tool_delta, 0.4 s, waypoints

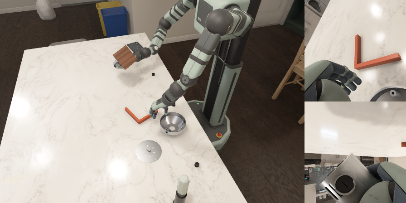R -219 721 1092, -91 -39 -15, -8 51 -86, 37, tips 14 15 103, 18 66 104, 3 62 104, -11 65 101. L 34 760 683, 13 99 -3, 97 -13 -22, 34, tips 13 -16 104, 18 -62 105, 3 -63 105, -10 -63 102. Base. Camera 1613, 0 70 71, 100 1 0

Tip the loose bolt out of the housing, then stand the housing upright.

R505504498500519525485t502530493i499481497m501490497r500494499 L500500500t500500500i500500500m500501500r500500500 B500500500
